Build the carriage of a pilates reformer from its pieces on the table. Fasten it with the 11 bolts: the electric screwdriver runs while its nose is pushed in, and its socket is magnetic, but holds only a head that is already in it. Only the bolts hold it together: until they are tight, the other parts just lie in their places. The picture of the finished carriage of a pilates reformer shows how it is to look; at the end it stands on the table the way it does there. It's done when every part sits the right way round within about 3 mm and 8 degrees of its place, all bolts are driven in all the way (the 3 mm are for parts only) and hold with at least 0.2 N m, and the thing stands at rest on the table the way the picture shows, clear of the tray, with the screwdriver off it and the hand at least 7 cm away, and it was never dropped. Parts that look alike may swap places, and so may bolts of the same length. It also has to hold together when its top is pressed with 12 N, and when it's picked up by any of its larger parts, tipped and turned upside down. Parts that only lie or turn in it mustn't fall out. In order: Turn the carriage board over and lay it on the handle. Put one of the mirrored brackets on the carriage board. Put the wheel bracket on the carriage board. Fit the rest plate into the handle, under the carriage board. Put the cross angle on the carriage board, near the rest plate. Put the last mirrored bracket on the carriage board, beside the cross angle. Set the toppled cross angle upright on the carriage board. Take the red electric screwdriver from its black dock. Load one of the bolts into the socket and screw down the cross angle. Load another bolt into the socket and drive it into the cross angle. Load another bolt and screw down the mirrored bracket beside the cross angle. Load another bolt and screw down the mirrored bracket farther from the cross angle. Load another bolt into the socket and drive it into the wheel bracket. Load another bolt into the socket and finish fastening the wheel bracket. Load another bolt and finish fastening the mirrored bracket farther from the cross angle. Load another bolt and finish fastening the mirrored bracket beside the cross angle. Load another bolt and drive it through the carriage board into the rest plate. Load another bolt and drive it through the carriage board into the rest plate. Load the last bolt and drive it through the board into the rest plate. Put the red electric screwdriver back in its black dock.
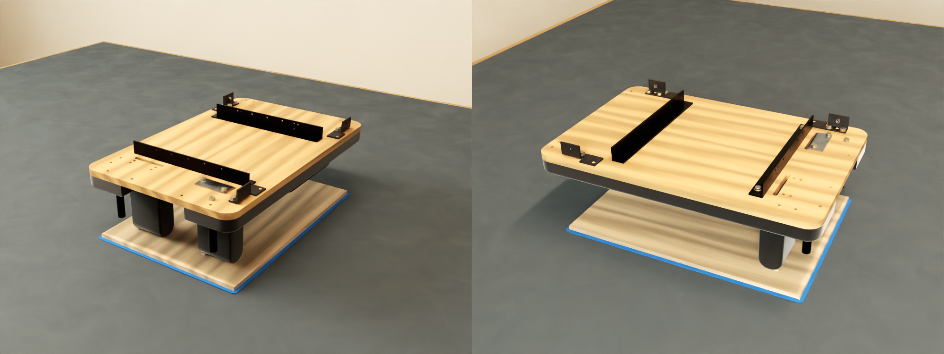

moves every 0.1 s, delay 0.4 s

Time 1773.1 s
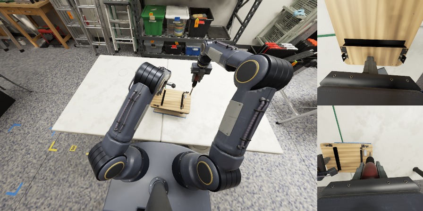C558 R564632376500600501599500490034e569550301 L498673378480598506473501404000e493567314

hold
hold
hold
hold
hold
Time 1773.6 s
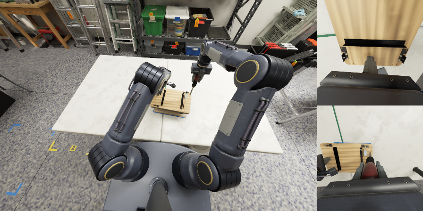C558 R564632376500600501599500490034e569550301 L498673378480598506473501404000e493567314

hold
hold
hold
hold
hold
